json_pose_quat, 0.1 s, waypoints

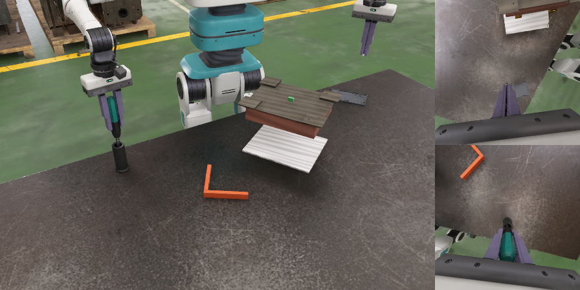R 425 -506 176, 0 0 -100, 26 -96 1, 27. L 399 390 263, 0 1 -100, -76 -65 0, 2. Base. Camera 1434 -548 802, -76 28 -59, 35 94 0
{"right": {"position": [0.425, -0.506, 0.176], "rotation": [0.002, 0.991, 0.132, 0.002], "gripper": 0.027}, "left": {"position": [0.399, 0.390, 0.263], "rotation": [0.005, -0.907, 0.421, 0.005], "gripper": 0.002}, "base": [0.000, 0.000, 0.000]}

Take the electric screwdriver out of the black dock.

{"right": {"position": [0.424, -0.506, 0.240], "rotation": [0.001, 0.991, 0.134, 0.000], "gripper": 0.000}, "left": {"gripper": 0.000}}
